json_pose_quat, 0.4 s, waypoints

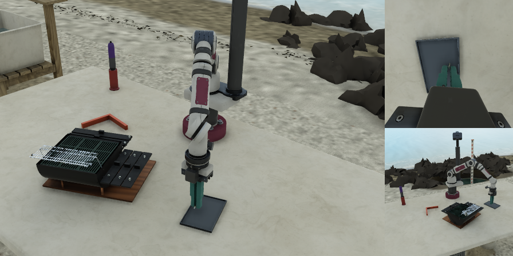R 398 285 38, 0 0 -100, 17 -99 0, 6. Camera 1177 902 839, -68 -55 -49, -64 77 1
{"arm": {"position": [0.398, 0.285, 0.038], "rotation": [0.001, -0.996, -0.084, 0.000], "gripper": 0.006}}

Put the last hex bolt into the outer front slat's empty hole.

{"arm": {"position": [0.396, 0.233, 0.105], "rotation": [0.025, -0.997, 0.034, 0.058], "gripper": 0.004}}
